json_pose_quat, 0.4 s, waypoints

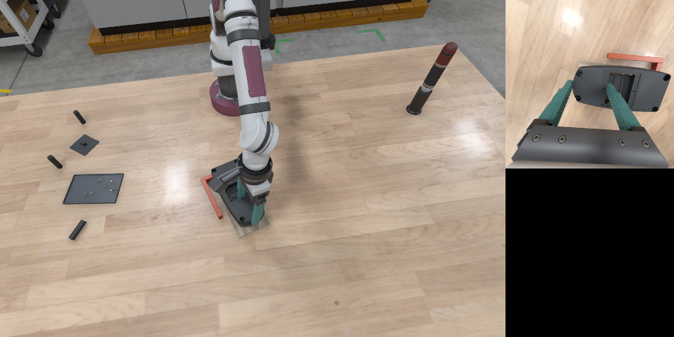R 463 -13 78, 5 -13 -99, -95 -32 -1, 65. Camera 769 -24 697, -56 5 -83, 14 99 -3
{"arm": {"position": [0.463, -0.013, 0.078], "rotation": [0.037, 0.811, -0.581, 0.059], "gripper": 0.065}}

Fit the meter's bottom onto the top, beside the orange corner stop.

{"arm": {"position": [0.456, -0.028, 0.077], "rotation": [0.041, 0.811, -0.581, 0.055], "gripper": 0.055}}
